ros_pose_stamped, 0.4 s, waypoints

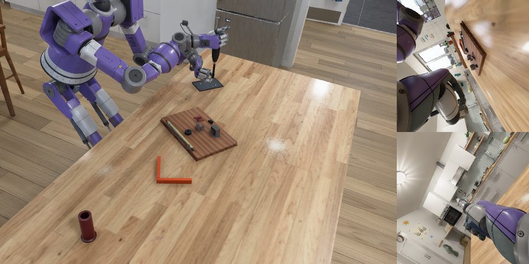R 580 262 1108, 34 94 8, 94 -34 2, 0, tips 67 94 80, 22 42 81, 5 40 79, -11 37 76. L 570 204 889, 98 -2 -19, 2 100 -2, 0, tips 18 -39 106, 19 -51 108, 7 -45 63, -10 -44 55. Base. Camera 1054 -1205 1717, -28 74 -62, 91 41 8
right_pose: {position: {x: 0.5797, y: 0.2620, z: 1.1080}, orientation: {x: -0.550, y: -0.394, z: -0.608, w: 0.415}}
right_gripper: {position: 0.0000}
right_thumb: {thumb_x: 0.0669, thumb_y: 0.0944, thumb_z: 0.0799}
right_index: {index_x: 0.0218, index_y: 0.0422, index_z: 0.0809}
right_middle: {middle_x: 0.0045, middle_y: 0.0398, middle_z: 0.0786}
right_ring: {ring_x: -0.0110, ring_y: 0.0373, ring_z: 0.0762}
left_pose: {position: {x: 0.5704, y: 0.2041, z: 0.8890}, orientation: {x: 0.000, y: 0.773, z: -0.016, w: 0.634}}
left_gripper: {position: 0.0000}
left_thumb: {thumb_x: 0.0177, thumb_y: -0.0388, thumb_z: 0.1063}
left_index: {index_x: 0.0191, index_y: -0.0515, index_z: 0.1079}
left_middle: {middle_x: 0.0067, middle_y: -0.0447, middle_z: 0.0630}
left_ring: {ring_x: -0.0099, ring_y: -0.0437, ring_z: 0.0553}
base: {forward: 0.0000, left: 0.0000, turn_left: 0.000}

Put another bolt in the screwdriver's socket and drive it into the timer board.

right_pose: {position: {x: 0.5794, y: 0.2621, z: 1.1088}, orientation: {x: -0.554, y: -0.394, z: -0.604, w: 0.415}}
right_thumb: {thumb_x: 0.0642, thumb_y: 0.0953, thumb_z: 0.0801}
right_index: {index_x: 0.0223, index_y: 0.0425, index_z: 0.0750}
right_middle: {middle_x: 0.0047, middle_y: 0.0414, middle_z: 0.0735}
right_ring: {ring_x: -0.0110, ring_y: 0.0375, ring_z: 0.0722}
left_pose: {position: {x: 0.5695, y: 0.2055, z: 0.8890}, orientation: {x: 0.000, y: 0.773, z: -0.016, w: 0.635}}
left_thumb: {thumb_x: 0.0183, thumb_y: -0.0416, thumb_z: 0.1059}
left_index: {index_x: 0.0202, index_y: -0.0465, index_z: 0.1047}
left_middle: {middle_x: 0.0067, middle_y: -0.0445, middle_z: 0.0631}
left_ring: {ring_x: -0.0099, ring_y: -0.0431, ring_z: 0.0554}
base: {forward: -0.0001, left: -0.0001, turn_left: 0.000}
